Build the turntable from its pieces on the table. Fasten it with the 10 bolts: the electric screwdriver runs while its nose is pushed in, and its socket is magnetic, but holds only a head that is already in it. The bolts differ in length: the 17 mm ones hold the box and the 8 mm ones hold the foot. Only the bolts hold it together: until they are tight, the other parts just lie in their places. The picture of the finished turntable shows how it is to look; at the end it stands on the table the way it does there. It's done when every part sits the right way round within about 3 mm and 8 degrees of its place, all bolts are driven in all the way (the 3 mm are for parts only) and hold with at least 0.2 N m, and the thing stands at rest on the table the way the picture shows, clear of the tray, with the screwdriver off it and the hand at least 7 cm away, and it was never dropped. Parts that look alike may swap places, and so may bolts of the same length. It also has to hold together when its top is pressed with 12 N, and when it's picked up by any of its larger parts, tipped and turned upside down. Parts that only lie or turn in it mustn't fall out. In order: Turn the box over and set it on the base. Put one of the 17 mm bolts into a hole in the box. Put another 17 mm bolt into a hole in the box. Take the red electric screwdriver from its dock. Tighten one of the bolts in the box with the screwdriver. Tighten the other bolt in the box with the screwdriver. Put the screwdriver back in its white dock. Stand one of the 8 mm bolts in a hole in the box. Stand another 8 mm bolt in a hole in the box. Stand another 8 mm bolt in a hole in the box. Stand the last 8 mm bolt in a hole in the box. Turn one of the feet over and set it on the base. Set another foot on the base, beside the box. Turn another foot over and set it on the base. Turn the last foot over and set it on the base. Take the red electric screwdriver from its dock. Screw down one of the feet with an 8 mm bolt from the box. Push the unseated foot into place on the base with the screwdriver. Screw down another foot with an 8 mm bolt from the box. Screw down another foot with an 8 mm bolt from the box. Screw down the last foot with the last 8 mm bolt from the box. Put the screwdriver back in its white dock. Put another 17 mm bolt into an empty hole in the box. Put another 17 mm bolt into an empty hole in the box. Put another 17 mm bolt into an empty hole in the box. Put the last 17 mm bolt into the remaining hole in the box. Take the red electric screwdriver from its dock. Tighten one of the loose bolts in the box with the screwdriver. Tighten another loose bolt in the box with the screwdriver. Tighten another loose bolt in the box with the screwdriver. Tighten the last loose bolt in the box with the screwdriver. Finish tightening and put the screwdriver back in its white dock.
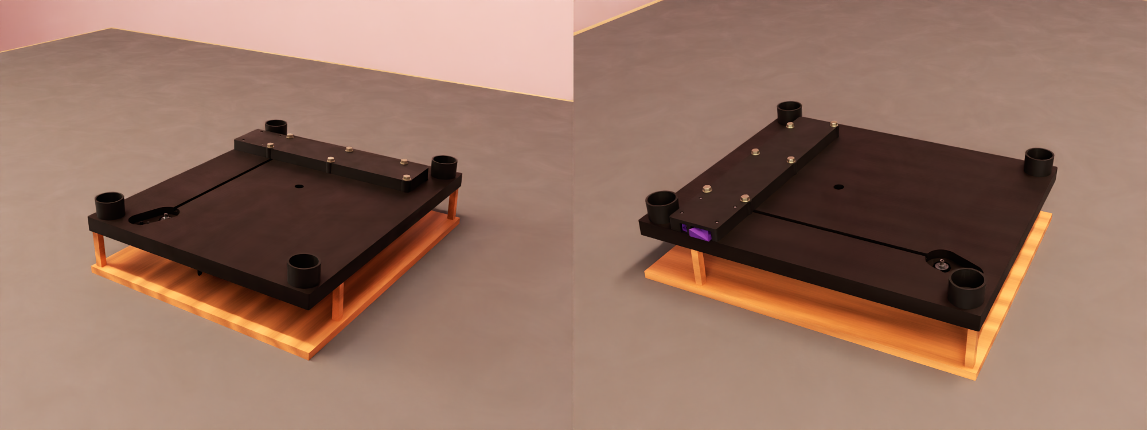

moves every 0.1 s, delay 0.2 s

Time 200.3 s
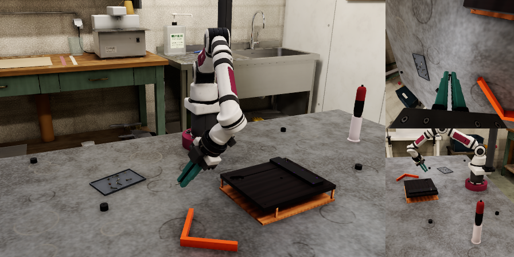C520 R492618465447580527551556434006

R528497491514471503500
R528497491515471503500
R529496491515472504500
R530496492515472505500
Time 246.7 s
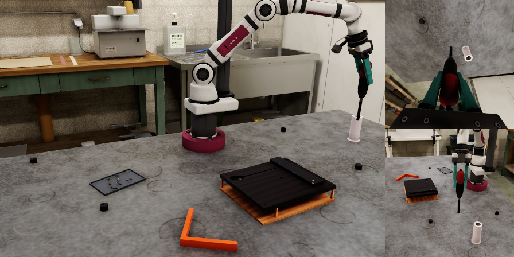C520 R656568556539592502491502600034

R469502460499507501500
R467502460499508501500
R465503462500508501500
R463503463500508501500
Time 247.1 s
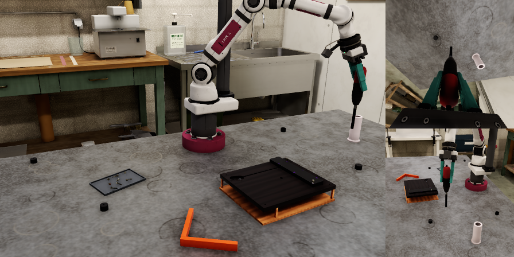C520 R643569538539592498502502600034

R462503465499508501500
R461503467499508501500
R459504469500508502500
R458504471500509502500
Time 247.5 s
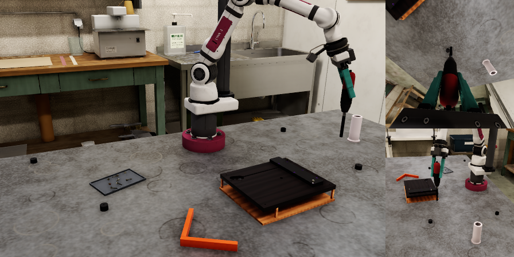C520 R626571522539592493514501599034

R456503474500509501500
R454503476500509501500
R453503478499509501500
R453503481500509501500
